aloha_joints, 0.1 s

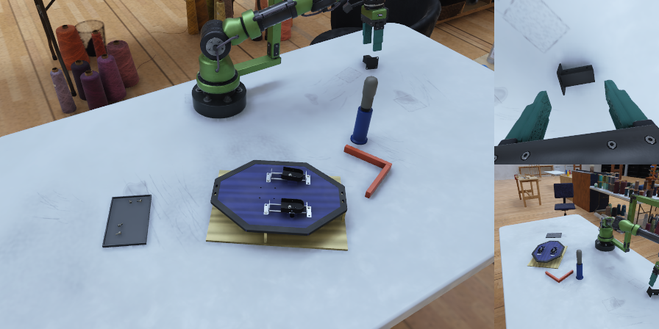R joints -64 68 63 58 -99 102 11, 49 569 77, 19 2 -98, -93 33 -18, 73. Camera 1015 -469 768, -64 36 -68, 49 87 -1
[-1.112, 1.179, 1.100, 1.004, -1.730, 1.785, 0.198, 0.78]

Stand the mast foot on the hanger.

[-1.110, 1.187, 1.099, 1.009, -1.731, 1.774, 0.207, 0.78]
